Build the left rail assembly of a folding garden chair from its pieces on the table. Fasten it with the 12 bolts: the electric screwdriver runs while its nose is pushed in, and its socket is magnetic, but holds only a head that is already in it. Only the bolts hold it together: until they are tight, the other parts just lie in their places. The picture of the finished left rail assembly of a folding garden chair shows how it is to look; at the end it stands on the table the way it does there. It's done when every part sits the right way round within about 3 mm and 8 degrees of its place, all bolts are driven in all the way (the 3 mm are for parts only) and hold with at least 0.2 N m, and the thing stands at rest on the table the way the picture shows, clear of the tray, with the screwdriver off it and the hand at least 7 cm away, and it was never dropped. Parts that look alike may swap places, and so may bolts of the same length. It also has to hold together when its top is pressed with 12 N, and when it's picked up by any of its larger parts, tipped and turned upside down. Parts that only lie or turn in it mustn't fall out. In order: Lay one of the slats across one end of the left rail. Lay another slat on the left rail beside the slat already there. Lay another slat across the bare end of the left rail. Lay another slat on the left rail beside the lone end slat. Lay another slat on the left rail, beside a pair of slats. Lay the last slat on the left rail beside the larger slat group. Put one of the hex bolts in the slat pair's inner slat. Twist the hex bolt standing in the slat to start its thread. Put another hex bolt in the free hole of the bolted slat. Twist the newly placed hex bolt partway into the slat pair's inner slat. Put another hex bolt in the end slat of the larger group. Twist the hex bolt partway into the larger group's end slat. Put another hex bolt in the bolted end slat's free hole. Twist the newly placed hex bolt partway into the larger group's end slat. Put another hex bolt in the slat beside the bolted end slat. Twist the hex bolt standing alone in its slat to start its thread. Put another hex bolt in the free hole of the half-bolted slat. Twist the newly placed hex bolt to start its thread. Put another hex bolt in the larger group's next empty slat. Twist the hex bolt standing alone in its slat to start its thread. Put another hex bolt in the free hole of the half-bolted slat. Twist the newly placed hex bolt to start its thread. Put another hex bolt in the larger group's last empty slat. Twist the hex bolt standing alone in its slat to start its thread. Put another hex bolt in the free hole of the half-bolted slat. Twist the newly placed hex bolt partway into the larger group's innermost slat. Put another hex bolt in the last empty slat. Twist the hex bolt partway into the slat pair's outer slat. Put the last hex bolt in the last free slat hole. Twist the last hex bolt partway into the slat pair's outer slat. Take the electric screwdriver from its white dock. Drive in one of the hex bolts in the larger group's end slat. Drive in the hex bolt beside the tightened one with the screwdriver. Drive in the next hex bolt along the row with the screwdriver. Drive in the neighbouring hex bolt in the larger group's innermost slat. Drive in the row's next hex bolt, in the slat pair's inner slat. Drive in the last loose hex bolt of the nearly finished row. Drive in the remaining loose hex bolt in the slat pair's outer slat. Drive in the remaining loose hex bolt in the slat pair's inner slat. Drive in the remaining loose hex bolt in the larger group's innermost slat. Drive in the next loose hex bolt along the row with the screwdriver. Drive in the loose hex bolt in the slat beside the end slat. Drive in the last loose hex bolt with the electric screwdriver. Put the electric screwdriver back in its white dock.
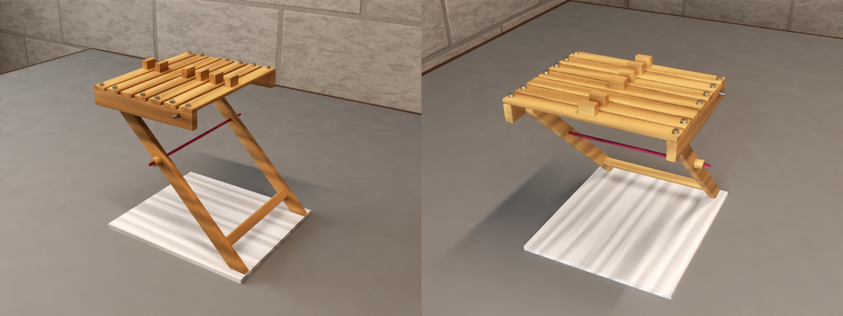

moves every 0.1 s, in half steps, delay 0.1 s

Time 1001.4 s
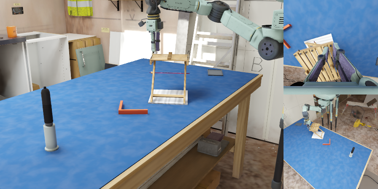C518 R517571666503600500541499591012e602527682

R500476500
R498484500
R500494500
hold
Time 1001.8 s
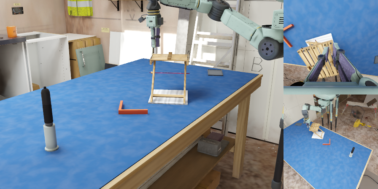C518 R517567666504600500541499591012e602526681

hold
R500500500
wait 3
B499503500
B498507500
B497511500
B495515500
